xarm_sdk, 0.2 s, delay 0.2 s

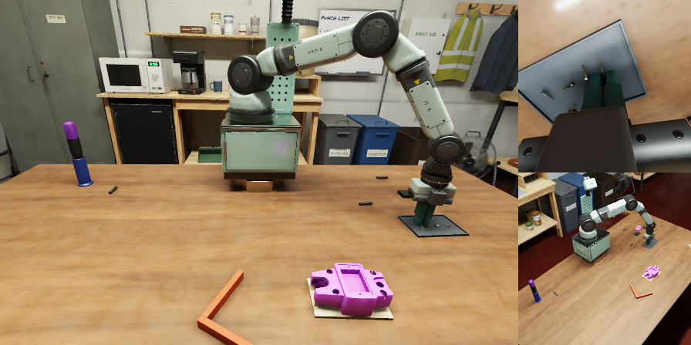R 291 452 775, 0 0 -100, -22 -98 0, 6. Camera 877 -56 1187, -91 6 -41, 5 100 3
arm.set_servo_cartesian([291.0, 451.7, 775.1, -179.9, 0.2, -12.8])
arm.set_gripper_position(56)

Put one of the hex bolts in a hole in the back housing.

arm.set_servo_cartesian([295.4, 444.5, 790.8, -179.8, 0.9, -12.8])
arm.set_gripper_position(0)
